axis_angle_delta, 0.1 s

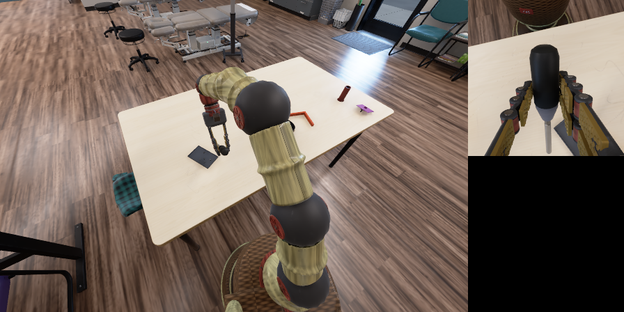R 548 171 171, -48 -14 -87, -22 97 -3, 36. Base. Camera 51 184 793, 58 -8 -81, -13 -99 0

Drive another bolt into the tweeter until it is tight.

position: -1.9 5.1 -1.2; rotation: 0.08 0.23 -0.97 7.2; gripper: 0.0
base: 0.0 0.0 0.0
